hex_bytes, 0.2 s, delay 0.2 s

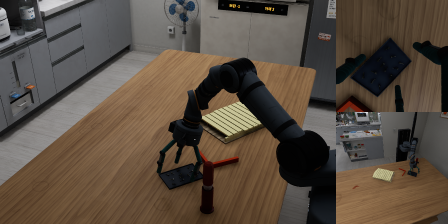R 10 914 1167, -27 95 -13, -86 -30 -41, 128. Base. Camera 945, -1 49 87, 100 2 0

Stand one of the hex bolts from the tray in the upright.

76D74671794D74088B500800800800
